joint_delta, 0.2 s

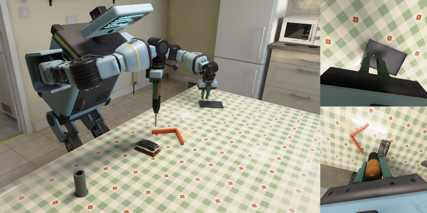R joints 132 14 -82 90 -79 101 47, 491 -19 1010, 0 0 -100, 50 -87 0, 34. L joints 101 73 -77 89 -103 95 148, 461 545 812, -16 18 -97, 75 66 0, 19. Torso joints 355. Base. Camera 1109 -866 1429, -52 74 -41, 81 59 3

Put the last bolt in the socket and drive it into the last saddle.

R501500501500501501500466 L505483502474500506471492 B500500500
